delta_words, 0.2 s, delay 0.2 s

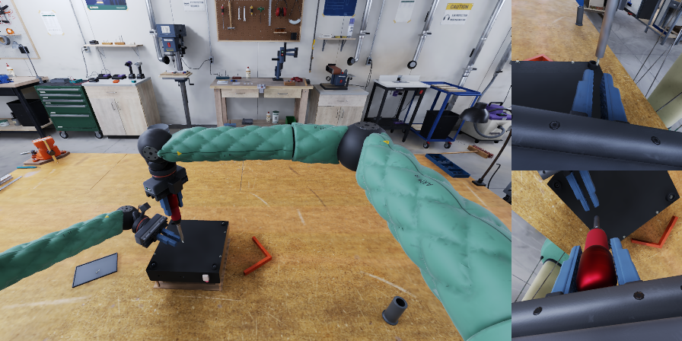R -247 460 502, 0 100 0, 50 0 86, 35. L -278 625 512, 92 19 -34, -35 3 -94, 11. Camera 1579, 0 54 84, 100 0 0

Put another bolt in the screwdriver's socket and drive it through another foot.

R right 21 up 12 near 8 close 10 L left 83 down 16 away 8 tipaway 16 cw 4 tipleft 10
